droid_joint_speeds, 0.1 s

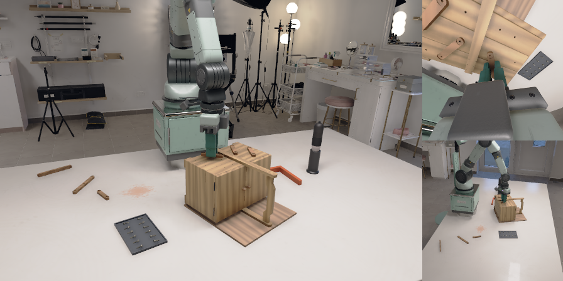R joints 15 26 14 132 -15 22 -43, 350 -47 184, 1 1 -100, 82 -58 1, 12. Camera 1160 -374 549, -87 35 -35, 37 93 2

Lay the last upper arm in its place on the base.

[-0.04, 0.05, -0.04, 0.01, -0.03, -0.07, 0.03, 0.94]
